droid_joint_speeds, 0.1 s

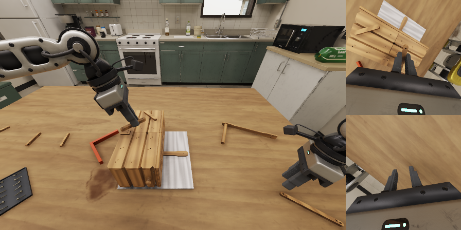R joints 39 91 -50 122 -82 76 -22, 304 -340 91, -6 23 -97, 77 -60 -19, 31. L joints 104 49 -91 111 -70 78 -11, 405 123 230, 1 -33 -94, -95 -29 9, 10. Torso joints 352. Base. Camera 126 2 477, 78 2 -62, 2 -100 0

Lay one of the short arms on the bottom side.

[-0.21, 0.36, -0.22, 0.24, -0.65, -0.33, -0.15, 0.72, 0.12, -0.24, -0.31, -0.02, -0.27, 0.33, 1.24, 1.00, 0.000, 0.000, 0.000, 0.00]
